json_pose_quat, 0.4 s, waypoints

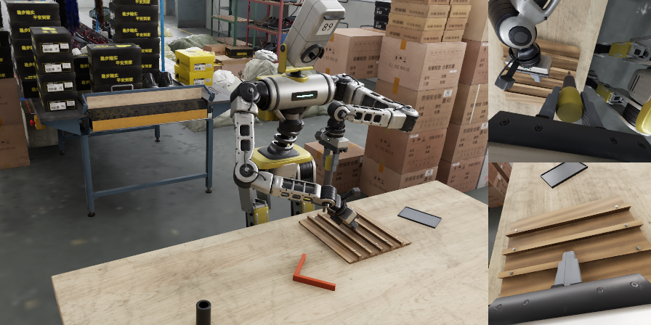R 401 68 37, -1 70 -71, 100 2 0, 0. L 283 16 234, 0 -4 -100, -100 2 0, 36. Base. Camera 1486 -1018 897, -80 45 -39, 47 88 5
{"right": {"position": [0.401, 0.068, 0.037], "rotation": [0.268, -0.648, -0.661, -0.266], "gripper": 0.000}, "left": {"position": [0.283, 0.016, 0.234], "rotation": [0.012, 0.700, -0.714, 0.013], "gripper": 0.036}, "base": [0.000, 0.000, 0.000]}

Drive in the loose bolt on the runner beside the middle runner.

{"right": {"position": [0.399, 0.068, 0.031], "rotation": [0.265, -0.650, -0.662, -0.263]}, "left": {"position": [0.283, 0.016, 0.228], "rotation": [0.012, 0.699, -0.715, 0.011], "gripper": 0.000}}
